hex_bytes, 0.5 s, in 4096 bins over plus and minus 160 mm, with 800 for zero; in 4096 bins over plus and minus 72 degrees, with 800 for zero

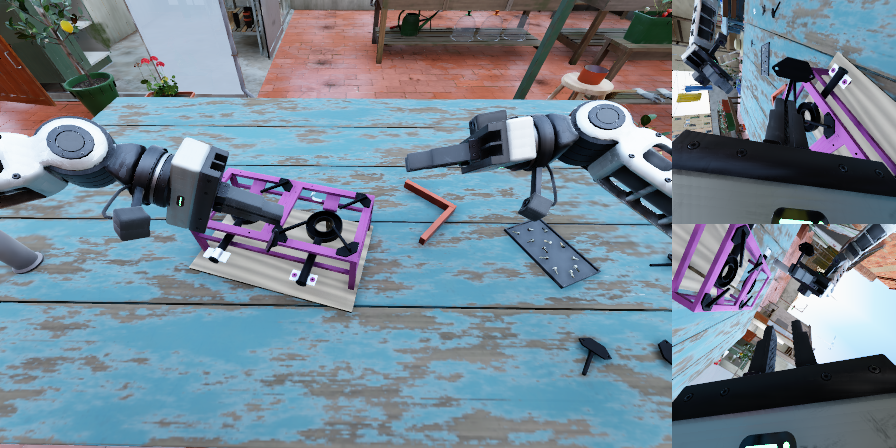R 109 229 304, -98 21 0, -15 -70 -70, 20. L -86 273 249, 88 47 2, -47 88 0, 2. Base. Head 0 50. Camera 459, 0 76 64, 100 0 0

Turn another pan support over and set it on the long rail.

79B8246A875372767FD115BF3DBB839DE74FBC7FFF800800800800800
